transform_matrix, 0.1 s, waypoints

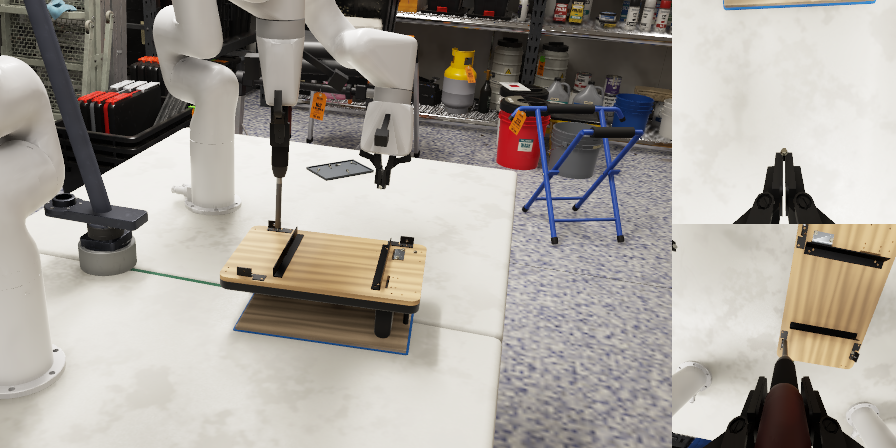R 309 54 283, 2 2 -100, 26 -97 -2, 34. L 438 327 123, 1 -25 -97, -100 -4 0, 2. Camera 670 -1010 610, -22 89 -40, 96 26 5
right matrix: 0.966 0.258 0.018 0.309 0.257 -0.966 0.021 0.054 0.023 -0.015 -1.000 0.283; gripper: 0.034
left matrix: 0.044 -0.999 0.007 0.438 -0.967 -0.044 -0.250 0.327 0.250 0.004 -0.968 0.123; gripper: 0.002

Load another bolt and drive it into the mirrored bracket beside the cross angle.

right matrix: 0.969 0.247 0.006 0.308 0.247 -0.969 0.011 0.053 0.009 -0.009 -1.000 0.278; gripper: 0.000
left matrix: 0.044 -0.999 0.007 0.438 -0.967 -0.045 -0.250 0.327 0.250 0.004 -0.968 0.123; gripper: 0.000
